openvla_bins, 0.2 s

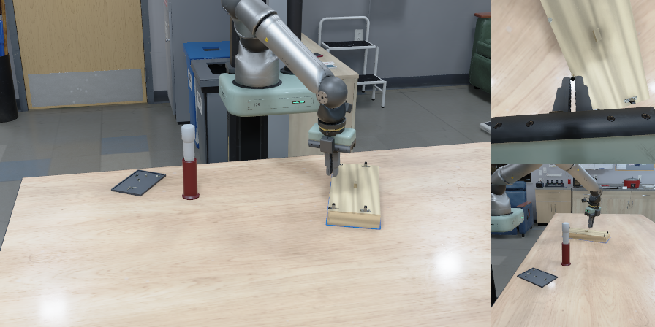R 226 18 1655, 8 86 51, 89 17 -42, 6. Base. Camera 771, 0 -92 -39

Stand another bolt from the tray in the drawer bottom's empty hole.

128 130 129 128 128 128 0 128 128 128
